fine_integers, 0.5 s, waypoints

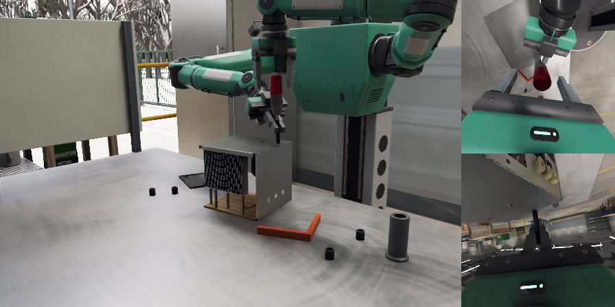R 500 108 233, 34 80 -50, -92 40 2, 10. L 504 97 353, -1 -1 -100, -94 33 0, 86. Camera 1343 864 438, -64 -73 -24, -75 67 -3
49990,10835,23281,-11826,18235,7065,957,50436,9705,35269,18104,-25579,24,8610

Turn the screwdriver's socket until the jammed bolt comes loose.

49553,11133,23115,-14800,16639,8812,0,50472,9710,35265,18103,-25575,26,8610
